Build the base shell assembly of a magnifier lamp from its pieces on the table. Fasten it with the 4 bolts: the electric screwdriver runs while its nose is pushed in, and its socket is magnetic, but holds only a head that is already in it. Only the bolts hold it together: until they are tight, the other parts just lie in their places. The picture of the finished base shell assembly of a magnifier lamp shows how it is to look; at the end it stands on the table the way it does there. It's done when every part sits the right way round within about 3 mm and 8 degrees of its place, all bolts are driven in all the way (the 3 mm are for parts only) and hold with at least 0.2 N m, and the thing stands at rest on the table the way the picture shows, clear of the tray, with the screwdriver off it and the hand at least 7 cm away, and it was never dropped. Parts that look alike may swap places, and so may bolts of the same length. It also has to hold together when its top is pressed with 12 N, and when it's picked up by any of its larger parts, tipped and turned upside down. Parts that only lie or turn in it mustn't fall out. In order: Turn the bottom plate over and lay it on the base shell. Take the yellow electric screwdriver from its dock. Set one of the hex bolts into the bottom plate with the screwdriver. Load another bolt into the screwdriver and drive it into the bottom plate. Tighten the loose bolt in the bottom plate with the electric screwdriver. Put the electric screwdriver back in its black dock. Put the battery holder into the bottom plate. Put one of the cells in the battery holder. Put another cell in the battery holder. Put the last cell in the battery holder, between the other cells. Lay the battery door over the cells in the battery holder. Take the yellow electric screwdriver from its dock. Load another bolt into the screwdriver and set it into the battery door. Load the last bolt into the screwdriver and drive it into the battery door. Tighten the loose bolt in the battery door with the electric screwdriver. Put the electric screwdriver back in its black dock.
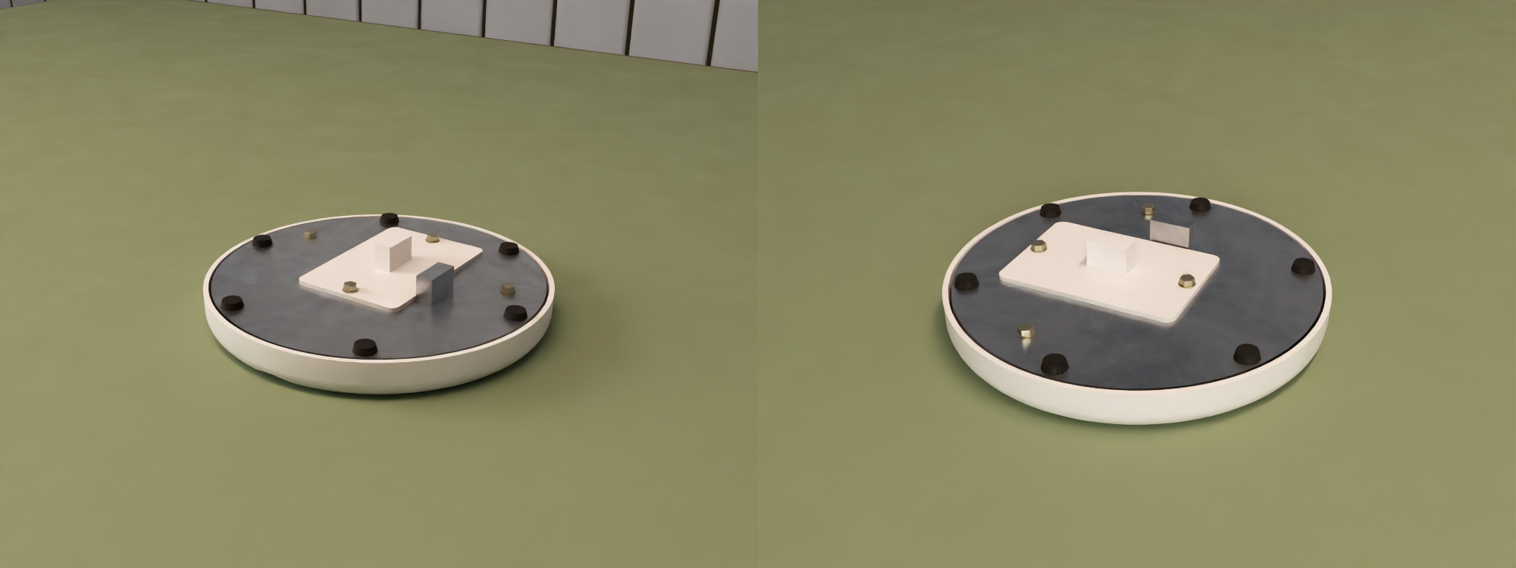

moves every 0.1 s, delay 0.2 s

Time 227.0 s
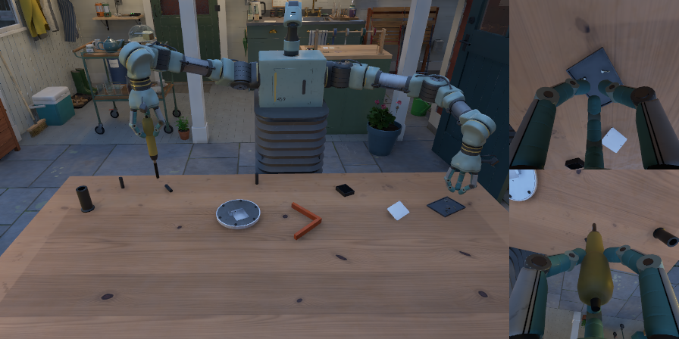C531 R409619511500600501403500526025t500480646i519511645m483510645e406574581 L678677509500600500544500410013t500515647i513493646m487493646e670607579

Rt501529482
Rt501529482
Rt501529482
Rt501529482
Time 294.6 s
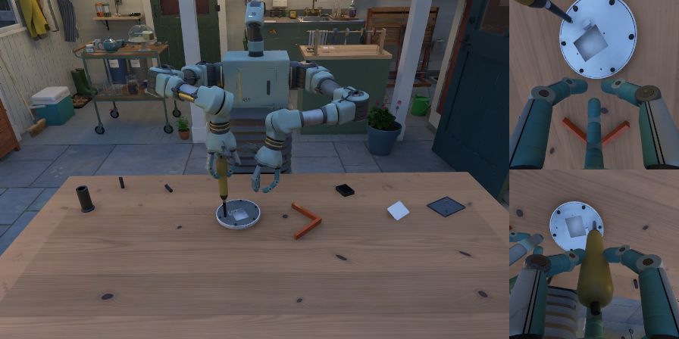C531 R470645488499600502404499526024t500481645i518511645m483510645e421584536 L501667500471594481465508593023t500519646i516490646m483490646e583607536

Rt502528483 Lt500501500
Rt502528483
Rt502528483
Rt502528483
Rt502528483
Rt502528483
Rt502528483
Rt502528483
Rt502528483
Rt502528483
Rt502528483
Rt502528483
Rt502528483
Rt502528483
Rt502528483
Rt502528483
Rt502528483
Rt502528483
Rt502528483
Rt502528483
Rt502528483
Rt502528483
Rt502528483
Rt502528483
Rt502528483
Rt502528483
Rt502528483
Rt502528483
Rt502528483
Rt502528483
Rt502528483
Rt502528483
R500495502t502528483
R500491502t502528483
R500484502t502528483
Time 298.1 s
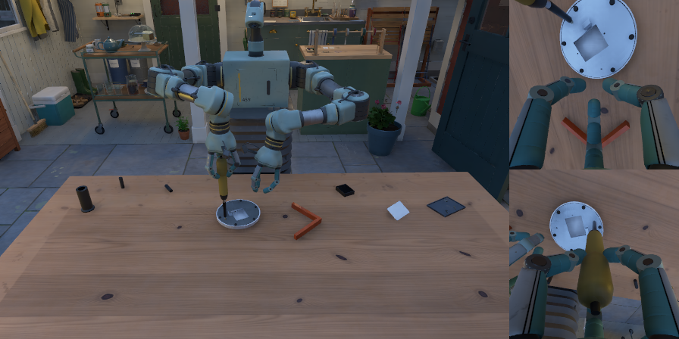C531 R470645488499600502404499526024t500481645i518511645m483510645e421584536 L501667500471594481465508593026t500521647i518490646m482490647e583607536

R500476501t502528483
R501472501t502528483
R501472500t502528483
R500478501t502528483
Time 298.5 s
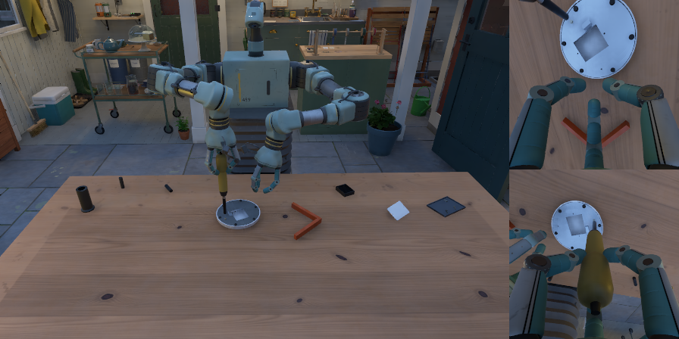C531 R470640488499600502404499526024t500481645i518511645m483510645e421581537 L500667500471594481465508593026t500521647i518490646m482490647e583607536

R500486501t502528483
Rt502528483 L500499501
Rt502528483
Rt502528483
